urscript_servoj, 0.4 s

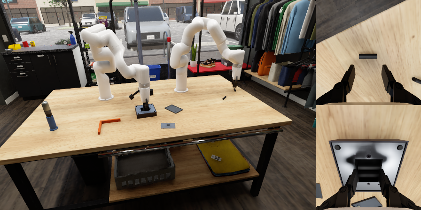R joints 1 18 41 131 -20 37 144, 396 -25 54, 0 0 -100, -100 -5 0, 48. L joints -36 16 -39 132 16 37 -18, 181 764 65, -1 0 -100, 92 -38 0, 60. Camera 1522 -112 629, -88 14 -45, 17 98 -4
servoj([0.0173, 0.3226, 0.7121, 2.2858, -0.3440, 0.6450, 2.5130]) # right
rq_move(117) # right
servoj([-0.6235, 0.2720, -0.6747, 2.2953, 0.2763, 0.6523, -0.3189]) # left
rq_move(83) # left

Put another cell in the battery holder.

servoj([0.0176, 0.3235, 0.7112, 2.2845, -0.3443, 0.6460, 2.5131]) # right
rq_move(74) # right
